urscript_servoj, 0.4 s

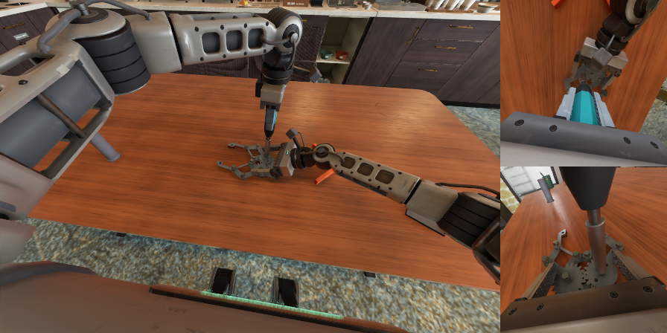R joints 52 31 -79 80 -62 27 -68, 494 26 793, 21 87 -45, 97 -24 0, 103. L joints 96 7 -95 66 -83 88 -39, 515 6 942, 1 0 -100, -99 13 -1, 30. Torso joints 374. Base. Head 8 52. Camera 112 10 1241, 61 8 -79, 14 -99 0
servoj([0.9071, 0.5328, -1.3800, 1.3985, -1.0881, 0.4766, -1.1848]) # right
rq_move(17) # right
servoj([1.6681, 0.1259, -1.6595, 1.1451, -1.4558, 1.5410, -0.6815]) # left
rq_move(185) # left
set_torso([0.374])
set_base([0.000, 0.000, 0.0000])
set_head([0.1381, 0.9084])

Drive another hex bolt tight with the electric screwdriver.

servoj([0.9097, 0.5222, -1.4110, 1.3722, -1.1094, 0.4798, -1.1707]) # right
servoj([1.6595, 0.1213, -1.6611, 1.1284, -1.4547, 1.5394, -0.6937]) # left
rq_move(208) # left
set_torso([0.373])
set_base([0.000, 0.000, 0.0002])
set_head([0.1376, 0.9068])
